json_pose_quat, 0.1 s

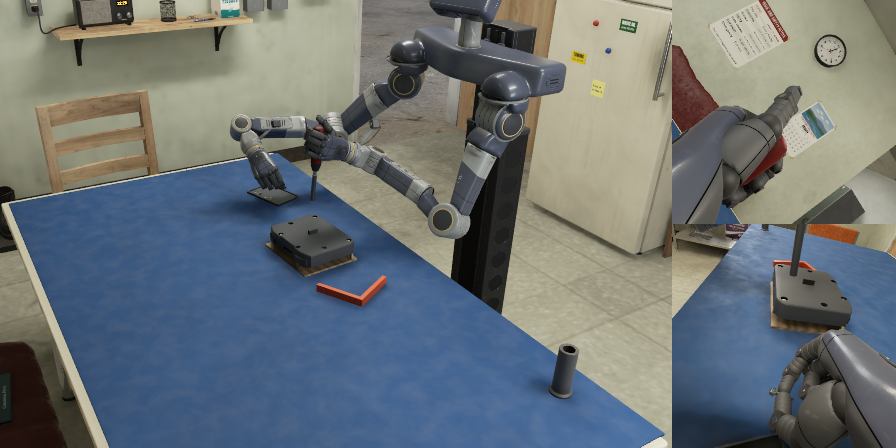R 464 -304 822, -39 24 -89, 26 96 14, 0, tips 18 40 106, 20 52 108, 7 44 69, -10 41 61, -22 40 56. L 486 -135 1079, 63 -70 34, -67 -71 -22, 0, tips 69 -94 79, 21 -46 90, 5 -35 79, -11 -30 65, -27 -39 72. Base. Camera 1361 1496 1728, -46 -76 -45, -86 51 2
{"right": {"position": [0.464, -0.304, 0.822], "rotation": [0.214, -0.115, -0.965, -0.097], "gripper": 0.000, "thumb": [0.018, 0.040, 0.106], "index": [0.020, 0.052, 0.108], "middle": [0.007, 0.044, 0.069], "ring": [-0.010, 0.041, 0.061], "little": [-0.022, 0.040, 0.056]}, "left": {"position": [0.486, -0.135, 1.079], "rotation": [0.244, 0.491, -0.294, 0.783], "gripper": 0.000, "thumb": [0.069, -0.094, 0.079], "index": [0.021, -0.046, 0.090], "middle": [0.005, -0.035, 0.079], "ring": [-0.011, -0.030, 0.065], "little": [-0.027, -0.039, 0.072]}, "base": [0.000, 0.000, 0.000]}

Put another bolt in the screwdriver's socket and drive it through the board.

{"right": {"position": [0.463, -0.283, 0.826], "rotation": [0.255, -0.163, -0.944, -0.130], "thumb": [0.019, 0.050, 0.101], "index": [0.021, 0.041, 0.100], "middle": [0.007, 0.044, 0.068], "ring": [-0.010, 0.042, 0.060], "little": [-0.021, 0.040, 0.056]}, "left": {"position": [0.483, -0.137, 1.083], "rotation": [0.267, 0.479, -0.301, 0.780], "thumb": [0.065, -0.095, 0.080], "index": [0.022, -0.045, 0.085], "middle": [0.005, -0.037, 0.073], "ring": [-0.011, -0.032, 0.061], "little": [-0.028, -0.039, 0.070]}}
